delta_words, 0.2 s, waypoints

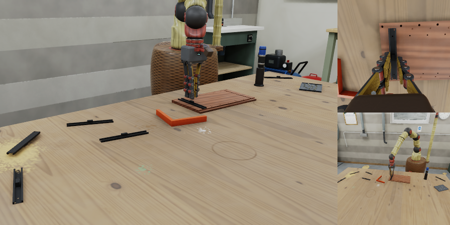R 96 334 1236, 0 100 0, 80 0 60, 15. Base. Camera 389, 0 32 95, 100 -2 0

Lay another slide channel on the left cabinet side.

R right 10 up 33 away 11 ccw 5 open 9 B500500500
